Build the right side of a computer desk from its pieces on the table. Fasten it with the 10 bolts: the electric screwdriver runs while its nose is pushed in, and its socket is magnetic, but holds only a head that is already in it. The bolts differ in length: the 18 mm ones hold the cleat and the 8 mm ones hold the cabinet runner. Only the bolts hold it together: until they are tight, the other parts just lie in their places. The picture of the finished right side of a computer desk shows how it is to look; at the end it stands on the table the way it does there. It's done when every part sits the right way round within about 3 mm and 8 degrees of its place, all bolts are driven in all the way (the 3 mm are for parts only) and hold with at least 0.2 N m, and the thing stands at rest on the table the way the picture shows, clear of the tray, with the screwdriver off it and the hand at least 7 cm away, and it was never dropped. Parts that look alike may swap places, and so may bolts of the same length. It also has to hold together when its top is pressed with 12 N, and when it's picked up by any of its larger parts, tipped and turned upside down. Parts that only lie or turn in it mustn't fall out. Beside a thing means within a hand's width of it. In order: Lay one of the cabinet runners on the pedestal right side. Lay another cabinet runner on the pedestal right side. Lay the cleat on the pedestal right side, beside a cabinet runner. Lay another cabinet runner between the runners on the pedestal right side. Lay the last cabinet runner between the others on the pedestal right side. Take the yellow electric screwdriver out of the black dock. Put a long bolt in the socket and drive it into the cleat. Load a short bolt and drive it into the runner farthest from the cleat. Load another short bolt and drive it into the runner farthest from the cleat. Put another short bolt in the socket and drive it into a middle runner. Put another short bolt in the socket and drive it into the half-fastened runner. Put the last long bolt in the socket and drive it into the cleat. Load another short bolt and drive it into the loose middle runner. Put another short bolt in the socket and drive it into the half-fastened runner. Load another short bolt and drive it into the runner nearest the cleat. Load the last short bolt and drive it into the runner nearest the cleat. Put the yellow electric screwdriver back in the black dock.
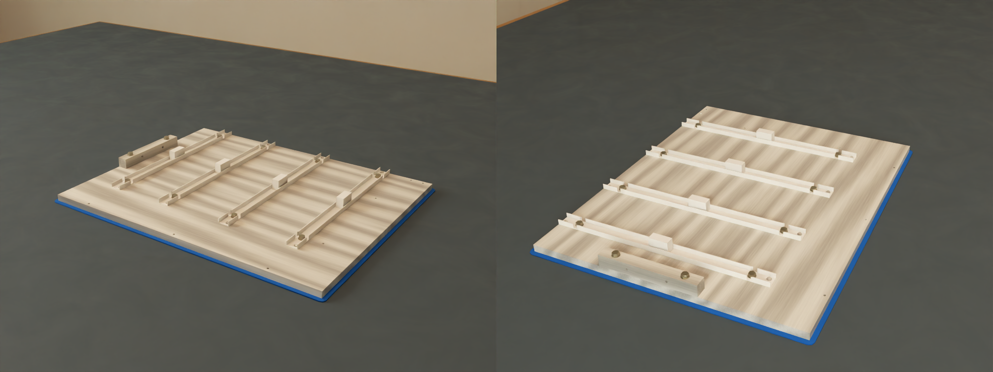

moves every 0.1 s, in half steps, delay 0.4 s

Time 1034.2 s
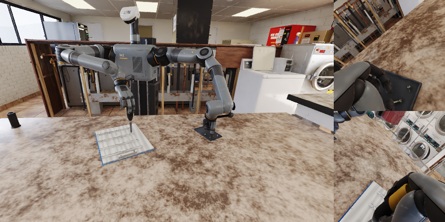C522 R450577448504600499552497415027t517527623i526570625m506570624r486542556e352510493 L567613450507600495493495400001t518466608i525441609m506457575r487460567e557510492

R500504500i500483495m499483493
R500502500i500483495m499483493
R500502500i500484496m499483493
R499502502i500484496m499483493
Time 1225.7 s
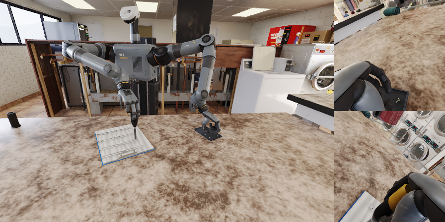C522 R459579433505600498551495414027t517527623i526570625m506570624r486542556e366504487 L566612447490596475406500534001t518466607i525441609m506456575r487460566e562491511

R500502500i500483495m499484494
Ri500483495m499484494
R499502502t504533487i500483495m499484494
R499504502i500483495m499484494
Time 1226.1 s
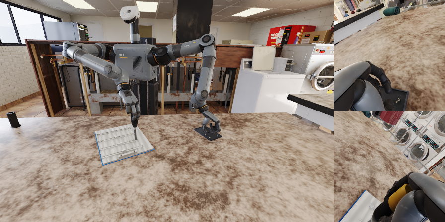C522 R459580433505600498551496414027t517527623i526570625m506570624r486542556e366504487 L566612447490596475406500534001t518466607i525441609m506456575r487460566e562491511

R500498500i500483495m499484494
Ri500483495m499484494
Ri500483495m499484494
Ri500483495m499484494
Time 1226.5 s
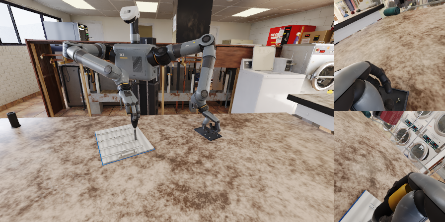C522 R459580433505600497551495414027t517527623i526570625m506570624r486542556e366505487 L566612447490596475406500534001t518466607i525441609m506456575r487460566e562491511

Ri500483495m499484494
Ri500483495m499484494
Ri500483495m499484494
Ri500483495m499484494
Ri500483495m499484494
Ri500483495m499484494
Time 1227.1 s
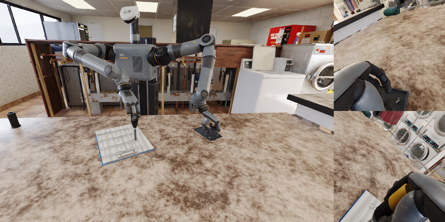C522 R459580433505600498551496414027t517527623i526570625m506570624r486542556e366505487 L566612447490596475406500534001t518466607i525441609m506456575r487460566e562491511

Ri500483495m499484494
Ri500483495m499484494
Ri500483495m499484494
Ri500483495m499484494
Ri500483495m499484494
Ri500483495m499484494
Ri500483495m499484494
Ri500483495m499484494
Ri500483495m499484494
Ri500483495m499484494
Ri500483495m499484494
Ri500483495m499484494
Ri500483495m499484494
Ri500483495m499484494
Ri500483495m499484494
Ri500483495m499484494
Ri500483495m499484494
Ri500483495m499484494
Ri500483495m499484494
Ri500483495m499484494
Ri500483495m499484494
Ri500483495m499484494
Ri500483495m499484494
Ri500483495m499484494
Ri500483495m499484494
Ri500483495m499484494
Ri500483495m499484494
Ri500483495m499484494
R498498499i500483495m499484494
R500498496i500483495m499484494
Ri500483495m499484494
R502500496i500483495m499484493
R500498500i500483495m499484493
R500498509i500483495m499484493
R499498506i500483495m499484494
R497498496i500483495m499484494
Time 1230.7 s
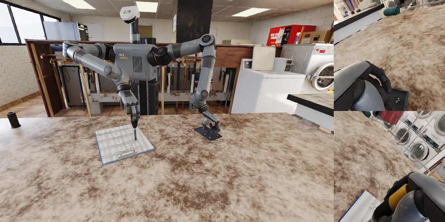C522 R459580432505600498551496414027t517527623i526570625m506570624r486542556e367505487 L566612447490596475406500534001t518466607i525441609m506456575r487460566e562491511

R498498495i500483495m499484494
R503498504i500483495m499484494
Ri500483495m499484493
R497498501i500483495m499484494
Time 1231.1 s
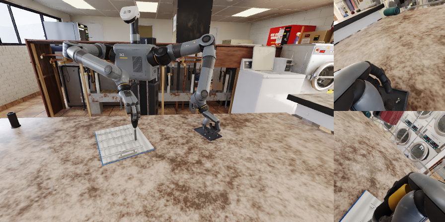C522 R459580432505600497551495414027t517527623i526570625m506570624r486542556e366505487 L566612447490596475406500534001t518466607i525441609m506456575r487460566e562491511

Ri500483495m499484494
R504500497i500483495m499484494
R504500500i500483495m499484494
R496500505i500483495m499484494
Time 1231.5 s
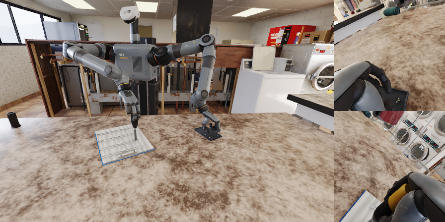C522 R459580433505600497551496414027t517527623i526570625m506570624r486542556e366505487 L566612447490596475406500534001t518466607i525441609m506456575r487460566e562491511

Rt505533487i500483495m499484494
R502498496i500483495m499484494
Ri500483495m499484494
R500500504i500483495m499484494
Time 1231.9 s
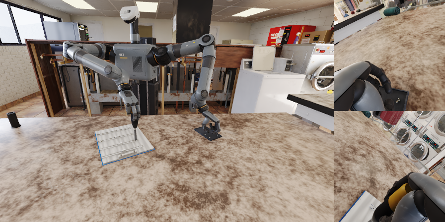C522 R459580433505600498551496414027t517527623i526570625m506570624r486542556e366505487 L566612447490596475406500534001t518466607i525441609m506456575r487460566e562491511

R498500508i500483495m499484494
R496500503t504533487i500483495m499484494
R499500497i500483495m499484494
Ri500483495m499484494
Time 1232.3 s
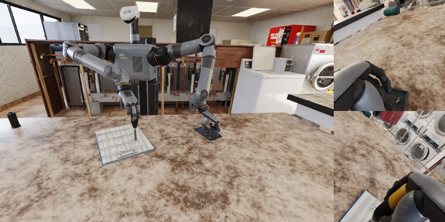C522 R459580433505600498551496414027t517527623i526570625m506570624r486542556e367505487 L566612447490596475406500534001t518466607i525441609m506456575r487460566e562491511

Ri500483495m499484494
Ri500483495m499484494
Ri500483495m499484494
Ri500483495m499484494
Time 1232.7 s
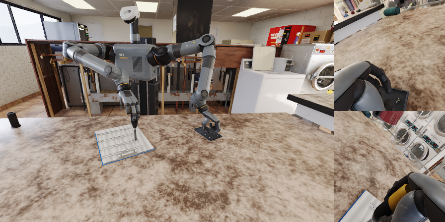C522 R459580433505600497551495414027t517527623i526570625m506569624r486542556e367505487 L566612447490596475406500534001t518466607i525441609m506456575r487460566e562491511

Ri500483495m499484494
Ri500483495m499484494
Ri500483495m499484494
Ri500483495m499484494
Ri500483495m499484494
Ri500483495m499484494
Ri500483495m499484494
Ri500483495m499484494
Ri500483495m499484494
Ri500483495m499484494
Ri500483495m499484494
Ri500483495m499484494
Ri500483495m499484494
Ri500483495m499484494
Ri500483495m499484494
Ri500483495m499484494
Ri500483495m499484494
Ri500483495m499484494
Ri500483495m499484494
Ri500483495m499484494
Ri500483495m499484494
Ri500483495m499484494
Ri500483495m499484494
Ri500483495m499484494
Ri500483495m499484494
Ri500483495m499484494
Ri500483495m499484494
Rt503533487i500483495m499484494
Ri500483495m499484494
Ri500483495m499484494
